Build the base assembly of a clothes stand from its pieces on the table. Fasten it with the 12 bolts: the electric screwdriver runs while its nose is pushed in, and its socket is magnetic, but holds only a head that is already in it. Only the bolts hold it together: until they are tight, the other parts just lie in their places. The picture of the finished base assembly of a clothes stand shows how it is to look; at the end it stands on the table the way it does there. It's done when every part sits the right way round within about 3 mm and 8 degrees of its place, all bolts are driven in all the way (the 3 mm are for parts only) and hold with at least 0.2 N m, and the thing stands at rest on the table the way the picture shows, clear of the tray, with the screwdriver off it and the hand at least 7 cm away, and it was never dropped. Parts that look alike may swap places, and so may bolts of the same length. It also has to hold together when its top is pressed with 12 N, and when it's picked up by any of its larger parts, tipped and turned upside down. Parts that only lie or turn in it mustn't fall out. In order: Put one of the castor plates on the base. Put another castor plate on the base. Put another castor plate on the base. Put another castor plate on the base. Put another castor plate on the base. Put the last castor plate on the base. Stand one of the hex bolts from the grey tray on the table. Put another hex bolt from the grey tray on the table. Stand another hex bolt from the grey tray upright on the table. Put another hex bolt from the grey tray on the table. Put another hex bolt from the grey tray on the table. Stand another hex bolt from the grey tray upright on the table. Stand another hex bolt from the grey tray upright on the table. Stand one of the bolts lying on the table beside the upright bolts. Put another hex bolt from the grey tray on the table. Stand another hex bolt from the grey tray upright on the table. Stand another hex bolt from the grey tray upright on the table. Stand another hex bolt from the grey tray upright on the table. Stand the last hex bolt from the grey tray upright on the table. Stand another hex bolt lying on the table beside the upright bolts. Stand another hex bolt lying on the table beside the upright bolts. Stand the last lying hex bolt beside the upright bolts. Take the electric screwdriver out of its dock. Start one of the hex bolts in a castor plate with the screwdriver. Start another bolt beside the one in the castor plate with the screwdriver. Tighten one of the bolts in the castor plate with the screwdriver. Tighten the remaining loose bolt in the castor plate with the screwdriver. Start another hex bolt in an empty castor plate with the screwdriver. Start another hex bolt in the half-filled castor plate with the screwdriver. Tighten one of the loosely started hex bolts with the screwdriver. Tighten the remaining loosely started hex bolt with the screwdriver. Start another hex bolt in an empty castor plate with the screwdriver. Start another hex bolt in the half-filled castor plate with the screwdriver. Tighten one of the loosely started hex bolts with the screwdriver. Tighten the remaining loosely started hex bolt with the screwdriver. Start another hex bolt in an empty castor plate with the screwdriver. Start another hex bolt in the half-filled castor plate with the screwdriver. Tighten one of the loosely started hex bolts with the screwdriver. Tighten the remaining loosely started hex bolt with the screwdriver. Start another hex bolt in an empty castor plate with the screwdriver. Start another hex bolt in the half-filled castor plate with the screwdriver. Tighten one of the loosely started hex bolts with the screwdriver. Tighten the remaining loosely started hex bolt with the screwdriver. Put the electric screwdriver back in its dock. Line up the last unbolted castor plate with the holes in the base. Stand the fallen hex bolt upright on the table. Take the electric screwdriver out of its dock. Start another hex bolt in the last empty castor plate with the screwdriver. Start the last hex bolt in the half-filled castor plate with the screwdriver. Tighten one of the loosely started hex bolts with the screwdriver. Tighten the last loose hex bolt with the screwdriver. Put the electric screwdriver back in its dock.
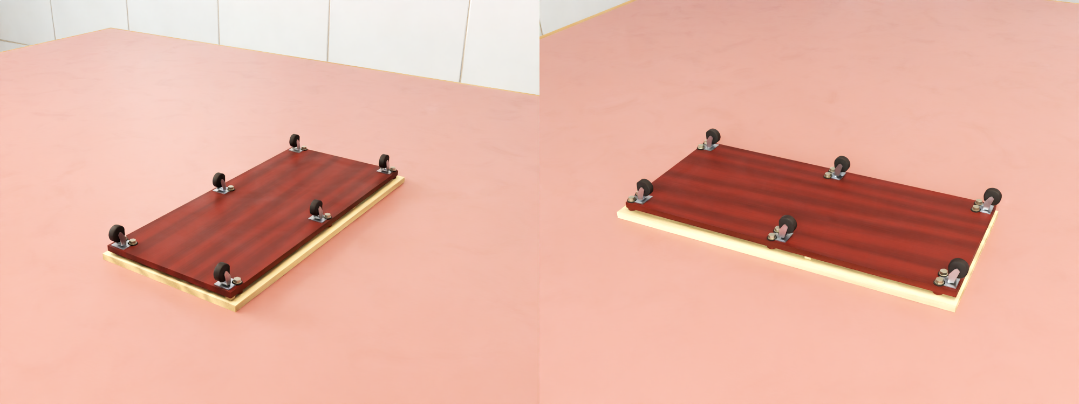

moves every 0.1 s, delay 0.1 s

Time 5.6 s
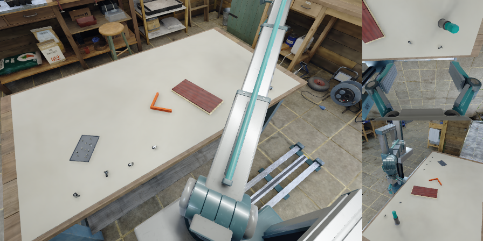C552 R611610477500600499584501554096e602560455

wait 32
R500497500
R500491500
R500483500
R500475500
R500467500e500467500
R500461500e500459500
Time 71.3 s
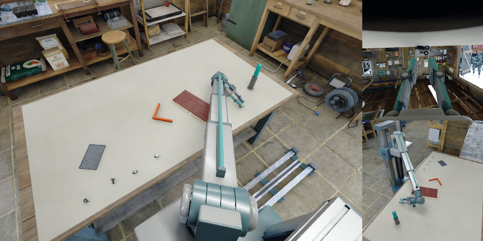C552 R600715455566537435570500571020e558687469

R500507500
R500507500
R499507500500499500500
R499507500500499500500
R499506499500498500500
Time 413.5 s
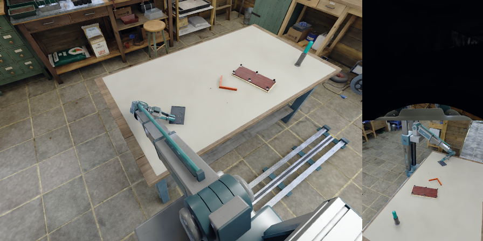C552 R487717423594534493508500600006e445688407

hold
hold
hold
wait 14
R501498501
R507492503501502502500
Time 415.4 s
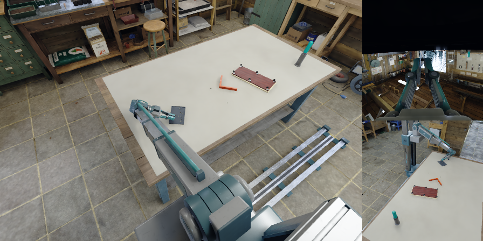C552 R487715422594533493508500600006e445686407

R515484507503503505500
R527477512505506509500
R538474516507508512500
R549479522509511515500
R556486526511512518500
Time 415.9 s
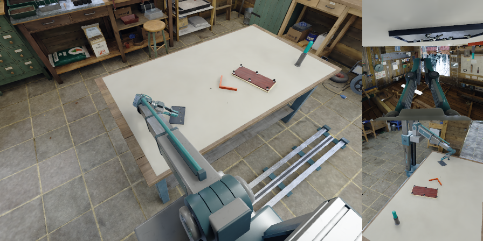C552 R494709426591541489513497599006e453677411

R560491527513514520500
R561495527514515522500
R561496527514516523500
R560499529515516523500
R561500530515516524500
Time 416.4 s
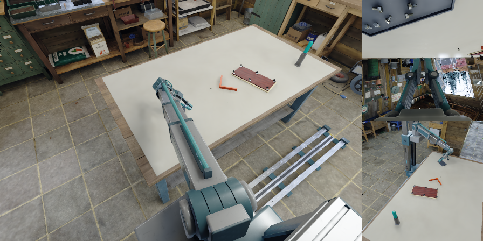C552 R516705436573566482534487593006e482661422

R561502531515516524500
R561501530515517524500
R561501530515517524500
R561501530515517524500
R561502531515516523500
